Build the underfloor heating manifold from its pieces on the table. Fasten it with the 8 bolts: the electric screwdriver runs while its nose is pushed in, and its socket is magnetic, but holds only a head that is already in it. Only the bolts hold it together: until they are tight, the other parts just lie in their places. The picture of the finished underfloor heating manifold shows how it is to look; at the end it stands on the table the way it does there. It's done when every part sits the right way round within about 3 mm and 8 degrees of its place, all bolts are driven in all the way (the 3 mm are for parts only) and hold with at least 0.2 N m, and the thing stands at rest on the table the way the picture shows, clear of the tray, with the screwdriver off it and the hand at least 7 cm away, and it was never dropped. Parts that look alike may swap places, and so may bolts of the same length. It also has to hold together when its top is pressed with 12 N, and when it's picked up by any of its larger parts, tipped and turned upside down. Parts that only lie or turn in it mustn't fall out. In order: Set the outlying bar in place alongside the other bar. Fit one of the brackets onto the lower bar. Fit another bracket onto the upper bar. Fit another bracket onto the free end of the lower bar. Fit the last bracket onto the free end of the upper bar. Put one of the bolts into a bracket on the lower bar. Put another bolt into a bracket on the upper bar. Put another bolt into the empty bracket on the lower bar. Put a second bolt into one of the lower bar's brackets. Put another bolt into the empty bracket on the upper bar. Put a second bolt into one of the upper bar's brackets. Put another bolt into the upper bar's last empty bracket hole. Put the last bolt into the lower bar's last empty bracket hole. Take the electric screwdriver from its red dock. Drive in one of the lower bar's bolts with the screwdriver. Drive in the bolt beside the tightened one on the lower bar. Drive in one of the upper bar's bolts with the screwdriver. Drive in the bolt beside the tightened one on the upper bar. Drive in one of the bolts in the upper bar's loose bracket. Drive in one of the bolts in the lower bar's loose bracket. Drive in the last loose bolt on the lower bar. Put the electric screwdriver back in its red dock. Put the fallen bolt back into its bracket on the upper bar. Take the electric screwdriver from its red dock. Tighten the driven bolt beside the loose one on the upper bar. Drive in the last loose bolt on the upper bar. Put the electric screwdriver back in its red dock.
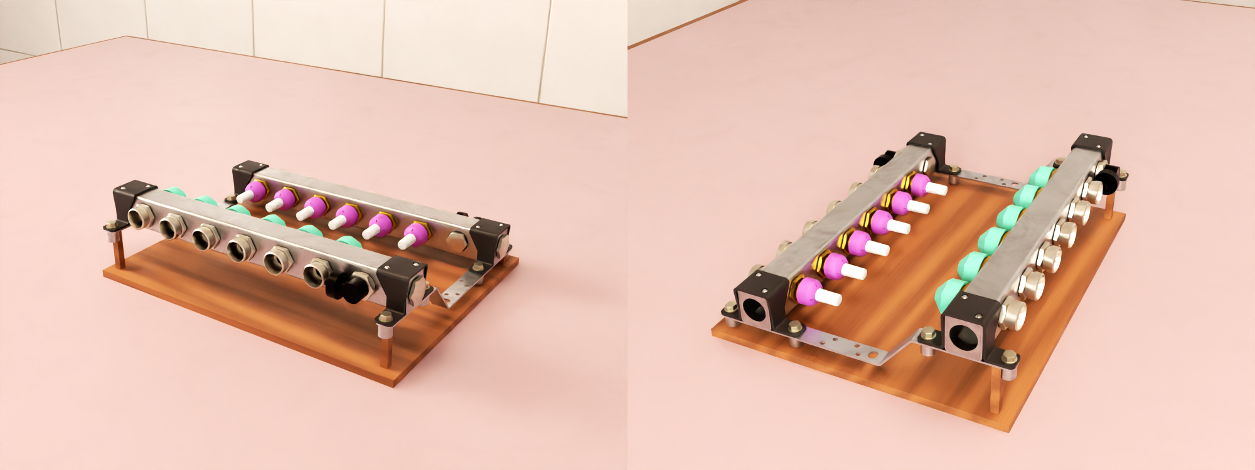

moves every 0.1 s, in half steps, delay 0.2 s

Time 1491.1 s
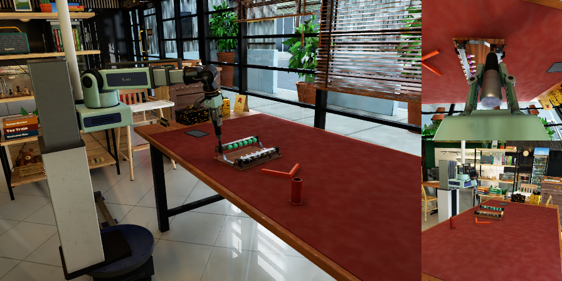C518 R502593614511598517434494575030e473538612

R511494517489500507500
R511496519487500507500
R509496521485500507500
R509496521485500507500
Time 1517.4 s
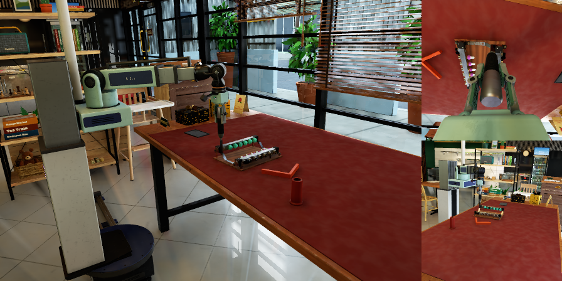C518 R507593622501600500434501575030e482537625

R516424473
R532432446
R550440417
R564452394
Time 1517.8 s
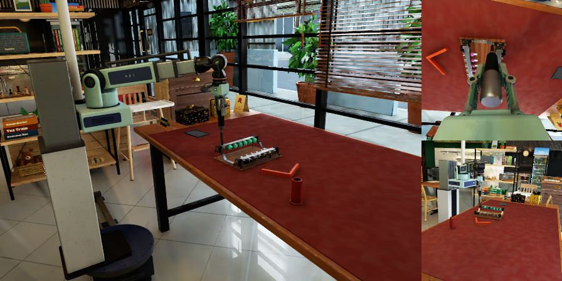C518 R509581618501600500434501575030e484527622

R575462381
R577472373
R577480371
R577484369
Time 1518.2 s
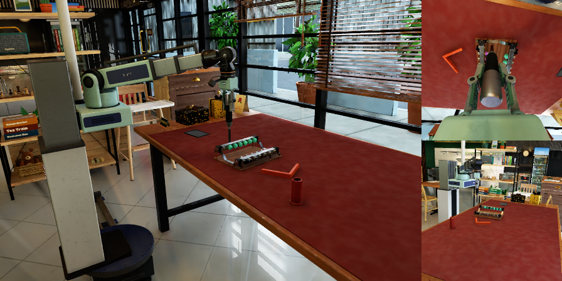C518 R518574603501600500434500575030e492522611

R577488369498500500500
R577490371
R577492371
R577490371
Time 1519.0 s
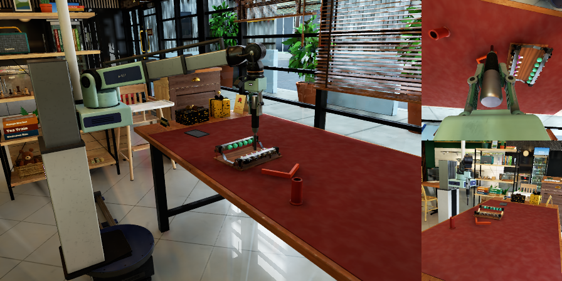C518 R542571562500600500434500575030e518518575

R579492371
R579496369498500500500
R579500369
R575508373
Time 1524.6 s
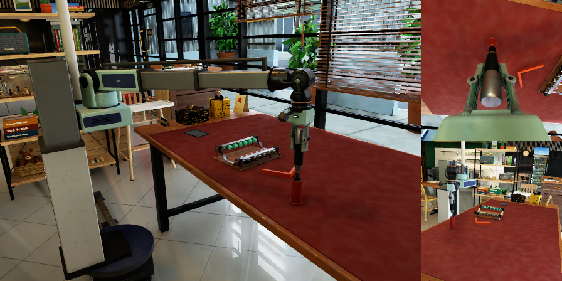C518 R572593513500600499434501575030e551535527

R500536500
R498526500
R498520500
R498512500
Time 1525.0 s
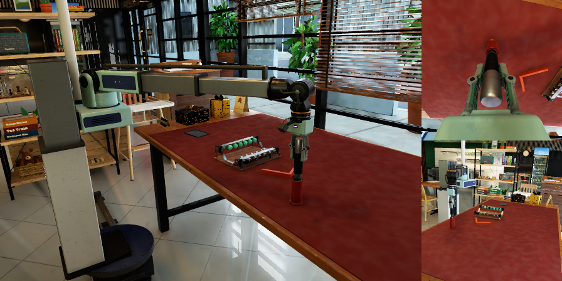C518 R572601513500600499434501575030e551544527

R500508500
hold
hold
R500500500
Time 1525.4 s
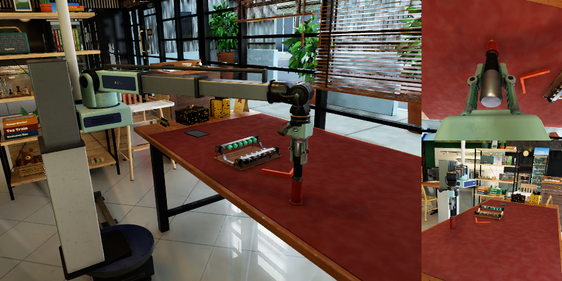C518 R572603513500600499434501575030e551546527

hold
hold
hold
hold
R500500500500500500517
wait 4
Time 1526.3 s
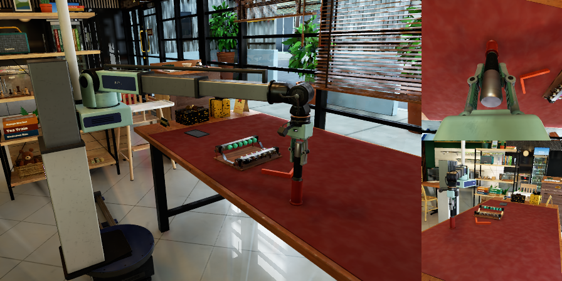C518 R572603513500600499434501575033e551546527

R500496500
R500486500
R500472500
R500456500
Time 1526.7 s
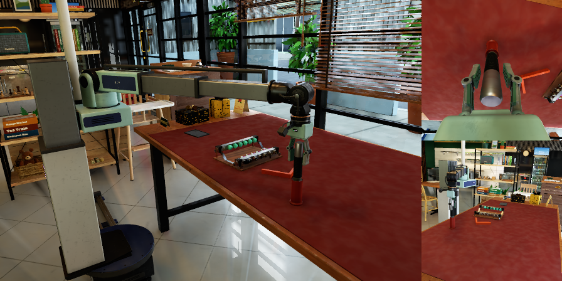C518 R572603513500600499434501575047e551546527

R500440500
R500428500
R500422500
R500422500
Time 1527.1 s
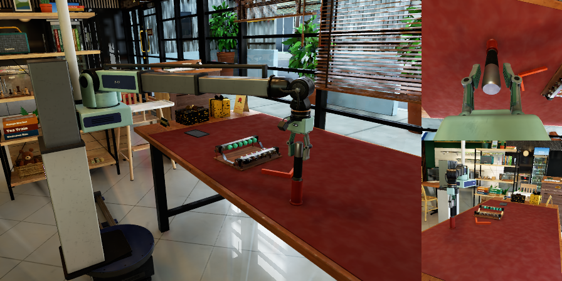C518 R572597513500600499434501575047e551541527

R500434500
R500446500
R500462500
hold
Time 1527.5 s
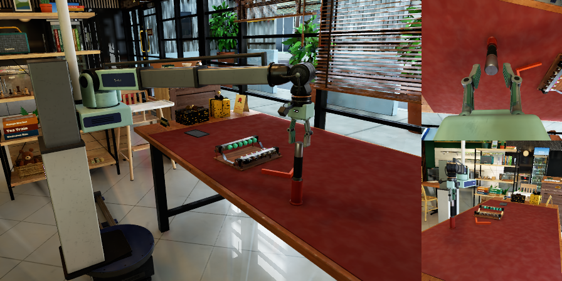C518 R572585513500600499434501575047e551530527

hold
hold
hold
hold
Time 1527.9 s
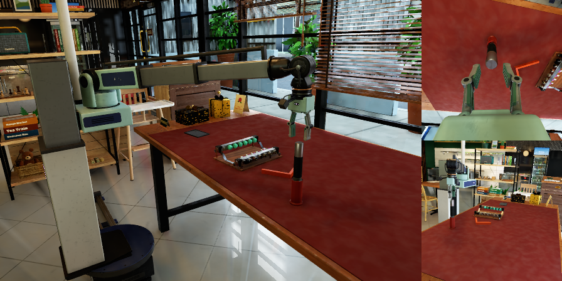C518 R572581513500600499434501575047e551526527

hold
hold
hold
hold
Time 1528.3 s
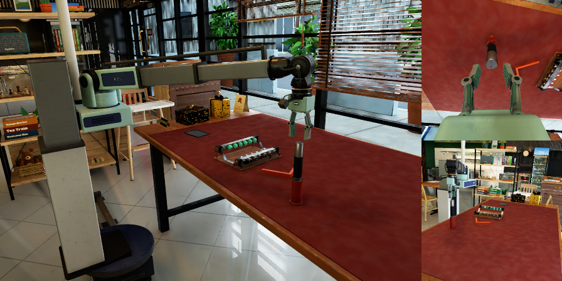C518 R572581513500600499434501575047e551526527

hold
hold
hold
hold
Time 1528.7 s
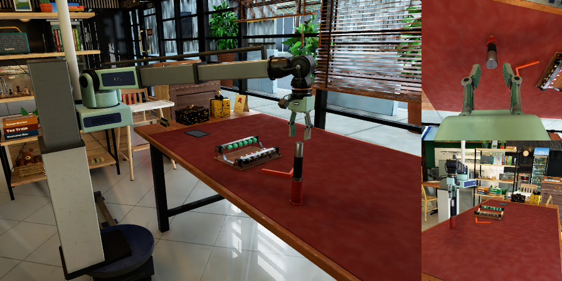C518 R572581513500600499434501575047e551526527

done
